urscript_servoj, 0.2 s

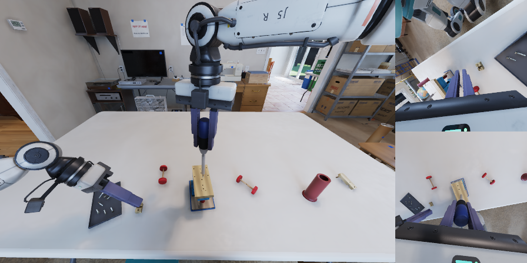R joints 131 8 -113 77 -47 87 79, 457 -17 265, 0 0 -100, -35 -94 0, 30. L joints 43 71 -44 117 108 -72 18, 386 192 88, 1 -64 -77, 32 73 -60, 9. Torso joints 266. Base. Camera 159 0 496, 84 0 -54, 0 -100 0
servoj([2.2839, 0.1388, -1.9742, 1.3361, -0.8204, 1.5173, 1.3847]) # right
rq_move(195) # right
servoj([0.7449, 1.2338, -0.7599, 2.0346, 1.8933, -1.2495, 0.3082]) # left
rq_move(237) # left
set_torso([0.266])
set_base([0.000, 0.000, 0.0000])

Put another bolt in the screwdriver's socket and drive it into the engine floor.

servoj([2.2852, 0.1389, -1.9734, 1.3360, -0.8198, 1.5184, 1.3849]) # right
rq_move(255) # right
servoj([0.7942, 1.2050, -0.7647, 2.0236, 1.8010, -1.3630, 0.0888]) # left
rq_move(236) # left
set_base([0.000, 0.000, 0.0002])
